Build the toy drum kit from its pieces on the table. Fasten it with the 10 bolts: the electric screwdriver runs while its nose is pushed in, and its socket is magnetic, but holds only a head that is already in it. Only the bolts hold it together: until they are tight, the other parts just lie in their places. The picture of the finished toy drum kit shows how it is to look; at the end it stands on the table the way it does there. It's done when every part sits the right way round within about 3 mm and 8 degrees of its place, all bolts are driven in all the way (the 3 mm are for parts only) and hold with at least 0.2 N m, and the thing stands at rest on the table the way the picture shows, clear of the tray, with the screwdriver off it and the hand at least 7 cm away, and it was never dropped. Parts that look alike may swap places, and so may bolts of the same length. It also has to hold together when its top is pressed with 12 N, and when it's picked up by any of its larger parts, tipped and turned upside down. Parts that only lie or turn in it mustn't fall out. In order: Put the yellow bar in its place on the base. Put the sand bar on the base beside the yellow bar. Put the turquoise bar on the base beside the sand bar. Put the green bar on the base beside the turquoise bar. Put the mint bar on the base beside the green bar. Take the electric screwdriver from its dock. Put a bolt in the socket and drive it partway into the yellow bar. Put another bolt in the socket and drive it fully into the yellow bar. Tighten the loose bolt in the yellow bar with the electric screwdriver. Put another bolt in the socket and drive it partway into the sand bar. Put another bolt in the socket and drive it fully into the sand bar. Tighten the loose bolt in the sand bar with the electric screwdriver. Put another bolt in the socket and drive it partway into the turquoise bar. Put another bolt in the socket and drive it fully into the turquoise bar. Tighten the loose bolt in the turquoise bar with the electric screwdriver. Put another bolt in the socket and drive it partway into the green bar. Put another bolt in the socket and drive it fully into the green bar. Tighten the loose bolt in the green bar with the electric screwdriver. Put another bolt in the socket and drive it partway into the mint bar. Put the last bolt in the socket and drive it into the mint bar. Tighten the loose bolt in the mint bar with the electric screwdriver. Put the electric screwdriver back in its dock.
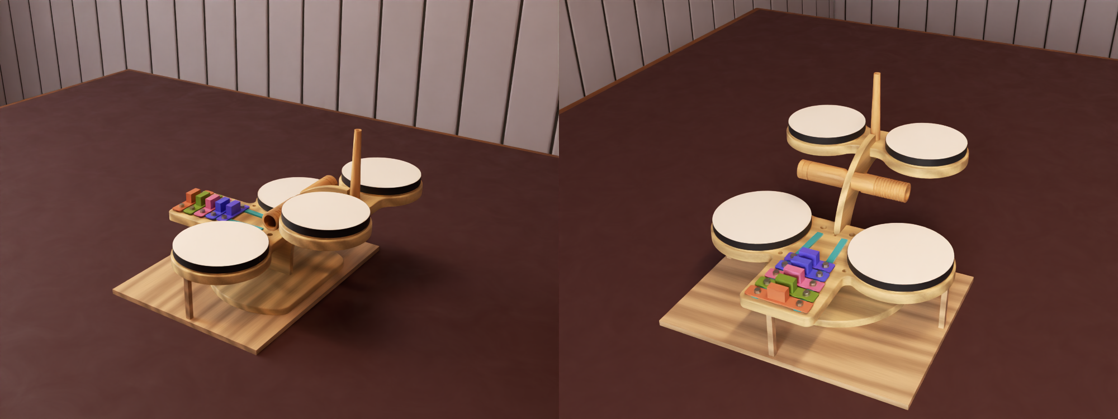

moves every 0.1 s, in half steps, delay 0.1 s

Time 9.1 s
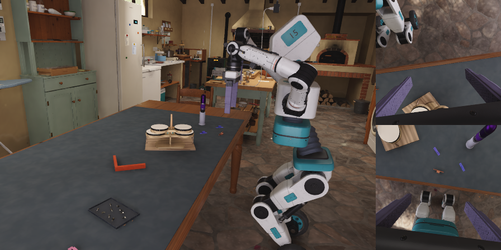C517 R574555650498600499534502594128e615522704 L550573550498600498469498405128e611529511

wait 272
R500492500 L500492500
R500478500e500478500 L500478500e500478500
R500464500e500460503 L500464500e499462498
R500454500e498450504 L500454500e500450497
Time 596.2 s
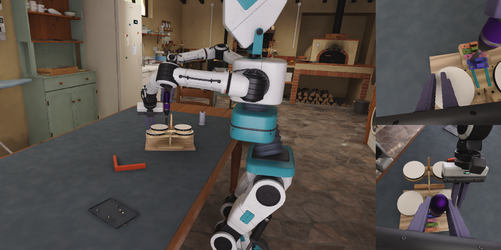C517 R474582614497579439400501507035e550515668 L454617606497587549599497511013e484533508

R500504500
hold
hold
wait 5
R498498501
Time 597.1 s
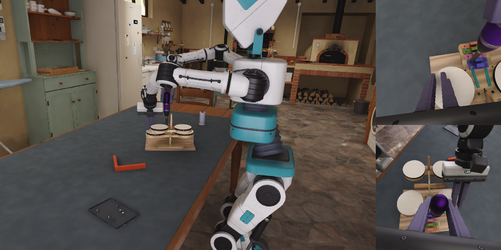C517 R474583613497579439400501507035e550516668 L454617606497587549599497511013e484533508

hold
hold
R500500500
R501500502
R500500503
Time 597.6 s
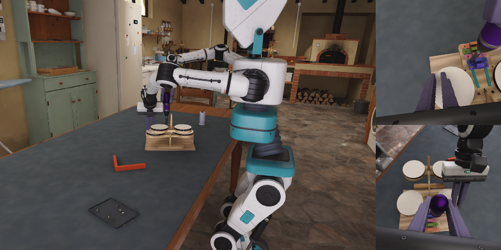C517 R474583614497579439400501507035e550516668 L454617606497587549599497511013e484533508

R497500502
hold
R499500498
hold
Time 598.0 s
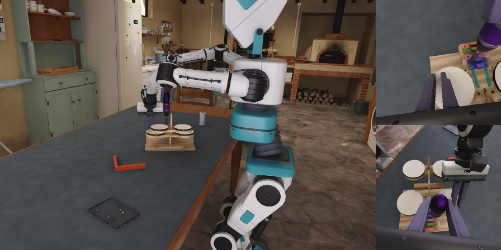C517 R474583614497579439400502507035e549516668 L454617606497587549599497511013e484533508

R502500499
hold
R501500502
R500500503
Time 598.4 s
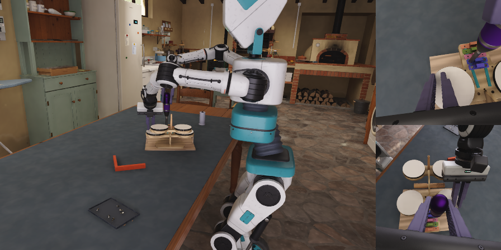C517 R474583614497579439400501507035e550516668 L454617606497587549599497511013e484533508

R498500501
hold
R499502498
hold
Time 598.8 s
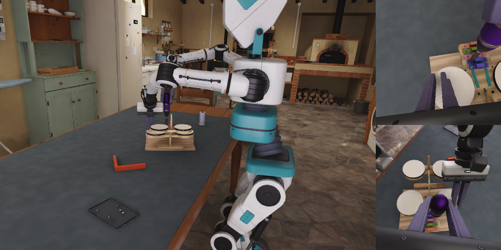C517 R474583614497579439400501507035e549516668 L454617606497587549599497511013e484533508

hold
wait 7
R500506500
R500510500
R500514500
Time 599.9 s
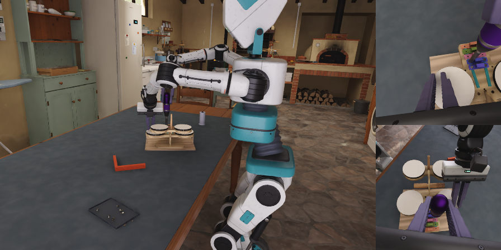C517 R474584614497579439400501507035e549516668 L454617606497587549599497511012e484533508

R500514500
hold
R499512498
hold
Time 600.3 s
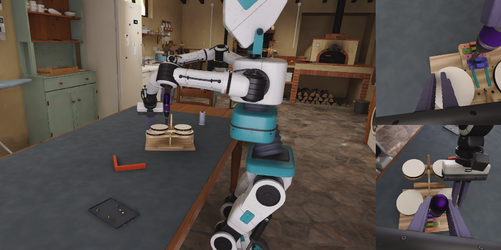C517 R474584614497579439400501507035e549516668 L454617606497587549599498511012e484533508

hold
R500512500
hold
hold
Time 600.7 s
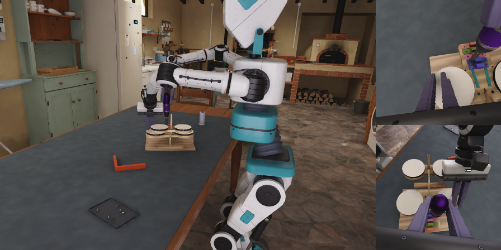C517 R474584614497579439400501507035e549516668 L454617606496587549599498511012e484533508

R500512500
hold
hold
hold
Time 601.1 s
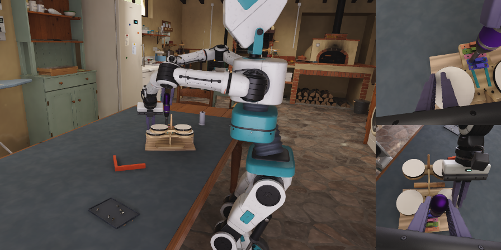C517 R474585614497579439400501507035e549516668 L454617606496587549599498511012e484533508

R499512498
hold
hold
R500512500
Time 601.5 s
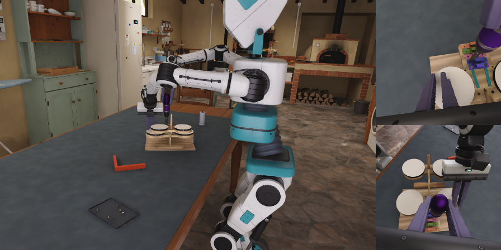C517 R474585614497579439400501507035e549516668 L454617606496587549599498511012e484533508

hold
hold
hold
hold
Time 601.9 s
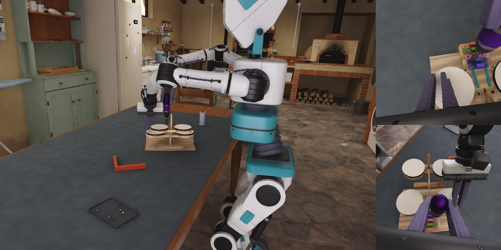C517 R474585614497579439400501507035e549517668 L454617606496587549599498511012e484533508

hold
hold
hold
hold
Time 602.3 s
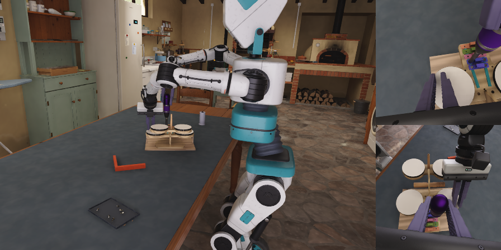C517 R474585614497579439400501507035e549517668 L454617606497587549599498511012e484533508

hold
hold
hold
hold
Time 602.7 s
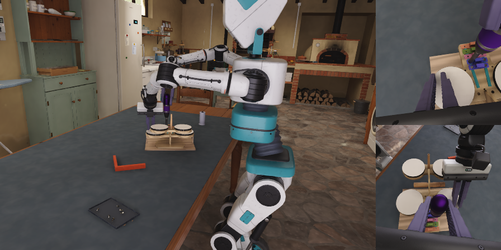C517 R474585614497579439400501507035e549517668 L454617606497587549599498511012e484533508

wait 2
R500508500
R500500500
R500494500
R499488498
R500480500
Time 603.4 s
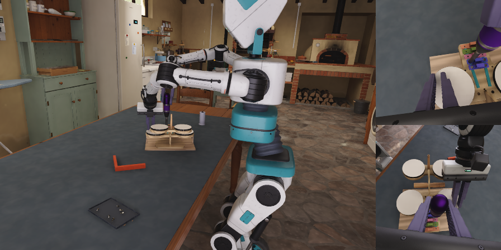C517 R474584614497579439400501507035e549516668 L454617606497587549599497511012e484533508

R504468499
R514470499
R531488502
R540498503
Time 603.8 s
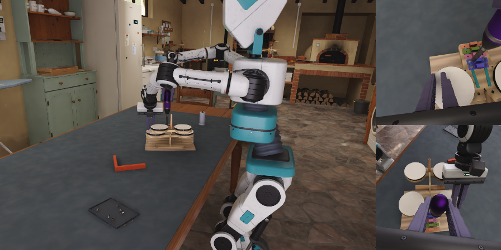C517 R476579613496579439400501507035e553514670 L454617606497587549599497511012e484533508

R535502504
R522500503
R511500502499500498500
hold
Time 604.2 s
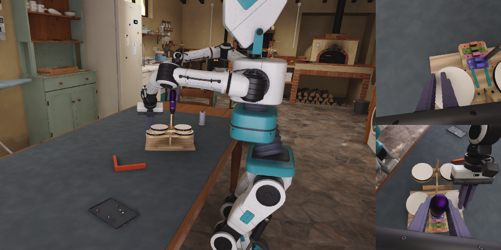C517 R483580614496579438400501507035e558514673 L454617606497587549599497511012e484533508

hold
hold
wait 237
R500502503
R499508506
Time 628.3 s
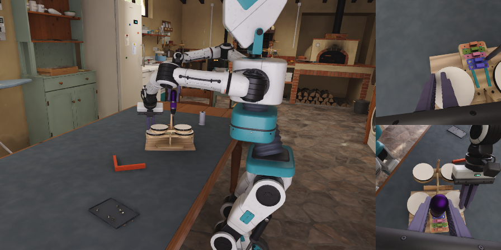C517 R483580614497579438400502507035e558514672 L454617606497587549599497511012e484533508

R499512506
R500512503
R500508503
R498506501
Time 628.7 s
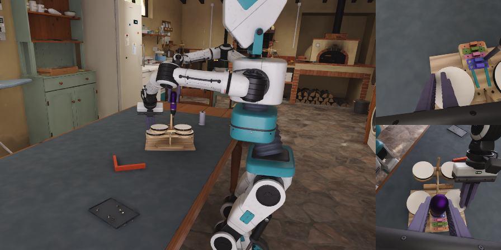C517 R483582615497579438400502507035e558515673 L454617606497587549599497511012e484533508

R498504501
R498502501
hold
R499500498
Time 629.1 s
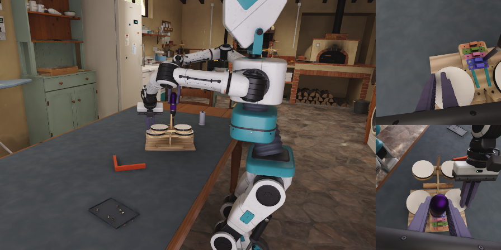C517 R483583615497579438400502507035e557515673 L454617606497587549599497511012e484533508

R502502499
R503502500
R502502503500500500500
R500502503
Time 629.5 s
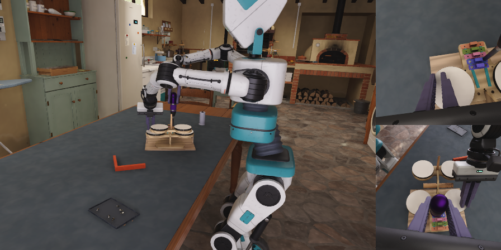C517 R483583615496579438400501507035e558515673 L454617606497587549599497511012e484533508

hold
R497502500
R498502497
R500504497
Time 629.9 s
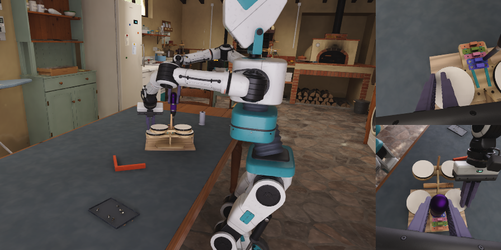C517 R483583615497579438400502507035e557515673 L454617606497587549599497511012e484533508

R502504499
R501502502
R500502503
hold
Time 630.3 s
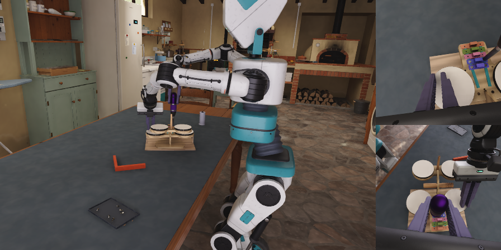C517 R483583615496579439400501507035e558515673 L454617606497587549599497511012e484533508

R498504501
hold
R500504500
hold
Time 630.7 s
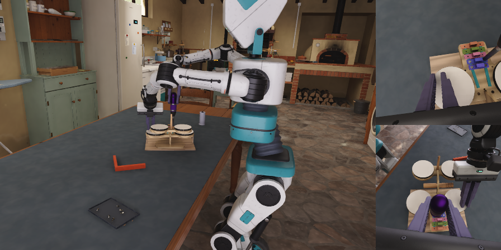C517 R483583615497579438400501507035e558515673 L454617606497587549599497511012e484533508

hold
hold
hold
hold
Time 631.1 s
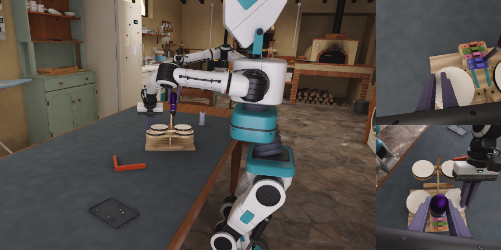C517 R483583615497579438400501507035e558515673 L454617606497587549599497511012e484533508

hold
hold
hold
hold
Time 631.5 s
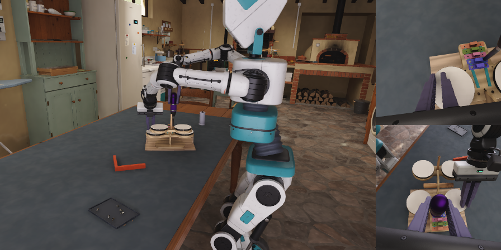C517 R483583615497579438400501507035e558515673 L454617606497587549599497511012e484533508

R498508501
R498512501
R498514501
R498516501
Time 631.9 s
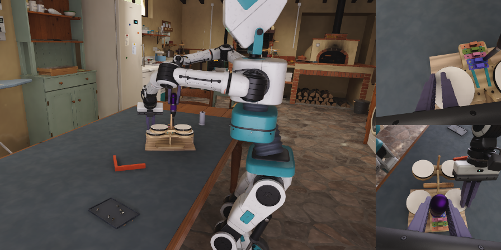C517 R483584615497579438400502507035e557516673 L454617606497587549599497511012e484533508

R500514500
hold
hold
hold
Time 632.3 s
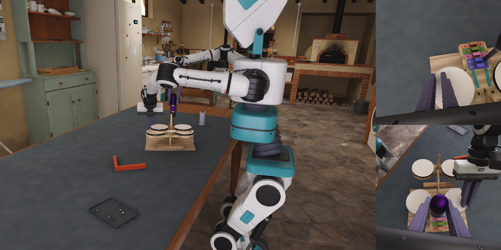C517 R483585615497579438400501507035e557516673 L454617606496587549599498511012e484533508

hold
hold
R500512500
hold
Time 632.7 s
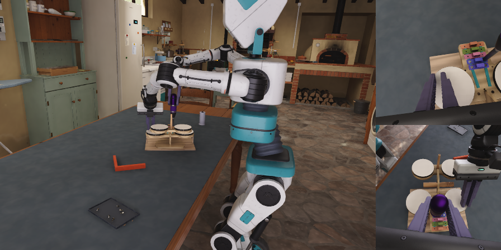C517 R483585615497579438400501507035e557516673 L454617606496587549599498511012e484533508

hold
hold
hold
hold
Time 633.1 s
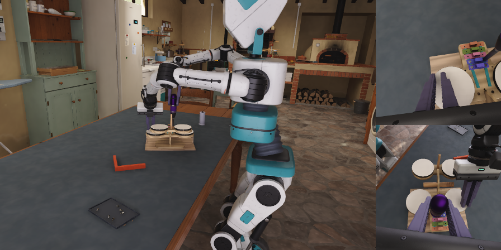C517 R483585615497579439400501506035e557516673 L454617606496587549599498511012e484533508

hold
hold
hold
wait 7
R500504500
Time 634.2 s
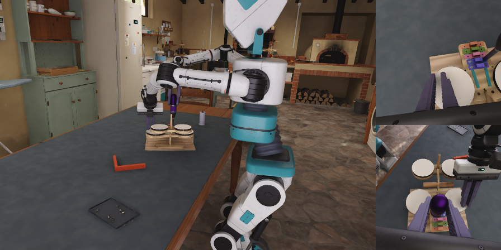C517 R483585615497579439400501507035e557516673 L454617606496587549599498511012e484533508

R500498500
R500490500
R501484502
R501476502
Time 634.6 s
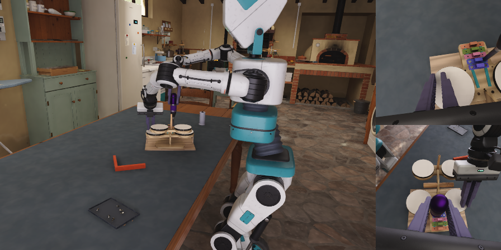C517 R483584615496579439400501507035e558516673 L454617606497587549599497511012e484533508

R500470500e501482494
R497482500
hold
hold
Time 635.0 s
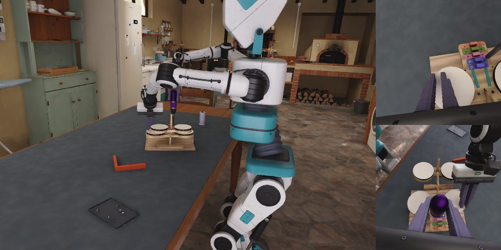C517 R483580615497579439400501507035e558513672 L454617606497587549599497511012e484533508

R500498500
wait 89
R500496500 L502506499
R500486500 L500494497
R502474493 L501478494497502500500
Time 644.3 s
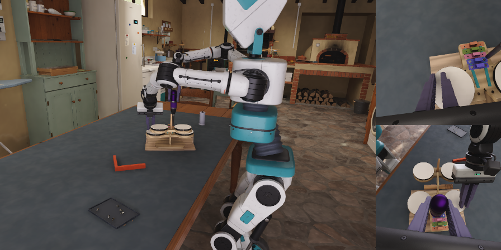C517 R483579615497579439400502507035e558513672 L454617606497587549599497511013e484532508

R508462474500496500500 L499456478497510500500
R517454453500490500500 L500444456496520501500
R523446433500486500500 L500438433496530501500
R528444420500484500500 L499438418493536500500
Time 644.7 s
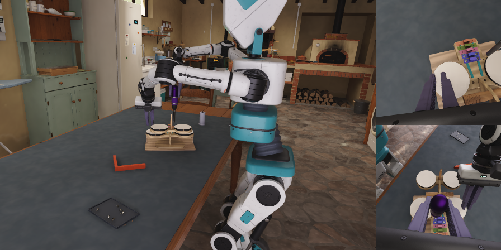C517 R486569606501579439400502501035e558508670 L454606597503589546600498498013e483528499

R532450412500482500500 L499440408490542500500
R535458409498482501500 L500446406490544500500
R535468407497482500500e478472467 L499454401490546500500e504484455
R537476403499482498500 L498462397490548503500
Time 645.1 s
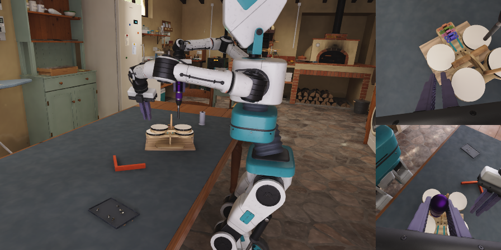C517 R493560586509579439401501487035e553502664 L453594576515592537594498466013e483524487

R538484400500480500500 L496470391489550506500
R536488401498480501500 L497478388489550506500
R537496403497480500500 L497486388489550506500e509492461
R537506403499482498500 L496494386489552506500
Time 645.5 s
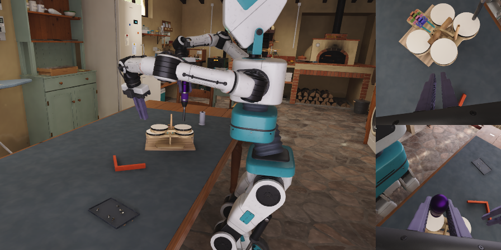C517 R502558564518579441404501473035e546498654 L452589552522595524576499435013e485523478

R537518405500482500500 L493500386490552507500
R535526407498482501500 L492506384493552508500e513498453
R531536417498484501500 L492512384493550508500
R526540434500486500500 L490516386493550510500
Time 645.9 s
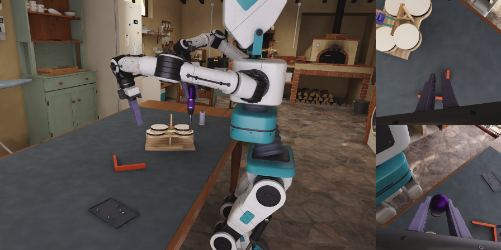C517 R509563546525579444408501461035e538497644 L450589531523597512549499413013e487523470

R516534461500492500500 L490520388496550511500
R505524484 L491522390496550511500e526504444
R500512497 L492526394496550511500
R500502503 L491530397497548510500
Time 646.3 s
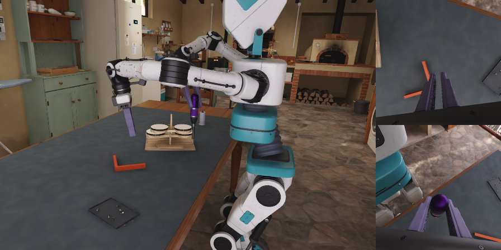C517 R512570538528579445410501457035e533500637 L448594504516599500509498400013e493525454

L491540397499548508500
L491546400500546510500
L491552404500544510500e538518450
L492558409502542509500
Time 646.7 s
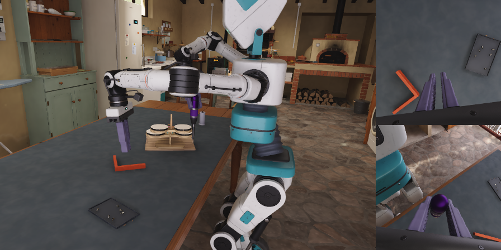C517 R511570538528579445410501457035e533500637 L445604482508600496475498403013e501529442

L491562414503542508500
L491568417503540508500
L491572420503538508500
L491574424503534508497
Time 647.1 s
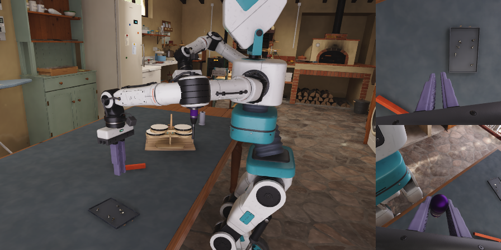C517 R511570538528579445410501457035e533500637 L443619464502600497447499415013e508536434

L492568436503530508500e518516484
L494558452502524506500
L497544472501514504500
L498532491
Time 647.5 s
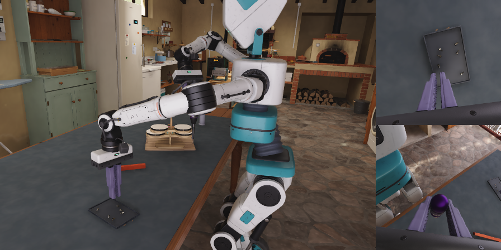C517 R511570538528579445410501457035e533500637 L442632453498600499433498426009e510539432

L500514500
hold
hold
hold
